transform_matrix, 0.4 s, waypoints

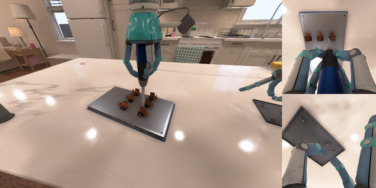R 497 -468 49, 0 0 -100, 91 -42 0, 12, tips 0 -13 111, 92 0 112, 0 13 111, -94 0 110. L 419 22 165, 0 -1 -100, -91 -40 1, 23, tips 0 20 121, 17 0 122, 0 -17 121, -19 0 122. Base. Camera 166 7 262, 83 7 -56, 8 -100 0
right matrix: 0.424 0.906 0.000 0.497 0.906 -0.424 0.001 -0.468 0.001 0.000 -1.000 0.049; gripper: 0.012; thumb: 0.000 -0.013 0.111; index: 0.092 0.000 0.112; middle: 0.000 0.013 0.111; ring: -0.094 0.000 0.110
left matrix: 0.404 -0.915 -0.003 0.419 -0.915 -0.404 -0.011 0.022 0.009 0.008 -1.000 0.165; gripper: 0.023; thumb: 0.000 0.020 0.121; index: 0.017 0.000 0.122; middle: 0.000 -0.017 0.121; ring: -0.019 0.000 0.122
base: 0.000 0.000 0.000

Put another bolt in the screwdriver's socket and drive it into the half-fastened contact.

right matrix: 0.419 0.908 0.001 0.497 0.908 -0.419 0.007 -0.468 0.006 -0.002 -1.000 0.049; index: 0.096 0.000 0.108; ring: -0.097 0.000 0.108
left matrix: 0.404 -0.915 -0.004 0.419 -0.915 -0.404 -0.012 0.022 0.009 0.008 -1.000 0.161; gripper: 0.008; thumb: 0.000 -0.007 0.103; index: -0.022 -0.002 0.089; middle: -0.001 0.022 0.085; ring: 0.021 -0.002 0.089
base: 0.000 0.000 -0.001
